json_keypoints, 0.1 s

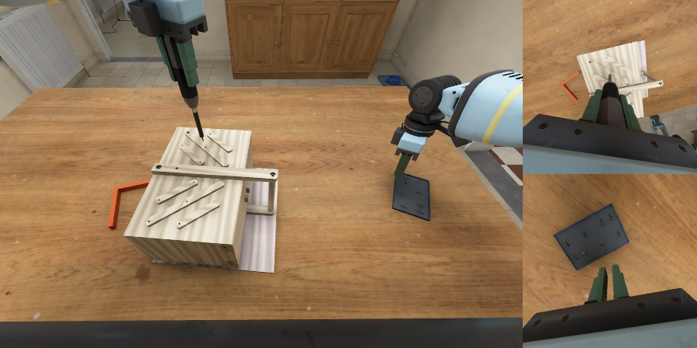R 570 -385 82, -20 -5 -98, -76 63 12, 11. L 572 136 349, 0 0 -100, -51 -86 0, 29. Base. Camera 189 0 545, 62 0 -78, -1 -100 0
{"right": {"points": [594.1, -378.2, 199.6, 581.4, -394.3, 80.4, 557.9, -374.8, 84.2]}, "left": {"points": [572.0, 136.5, 469.3, 559.7, 115.1, 349.3, 584.9, 157.5, 349.3]}, "base": [0.0, 0.0, 0.000]}

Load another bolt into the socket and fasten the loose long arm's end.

{"right": {"points": [591.0, -399.7, 193.4, 590.9, -412.5, 73.1, 565.0, -396.1, 75.3]}, "left": {"points": [571.7, 136.0, 470.5, 566.9, 127.3, 350.5, 577.2, 144.7, 350.5]}}
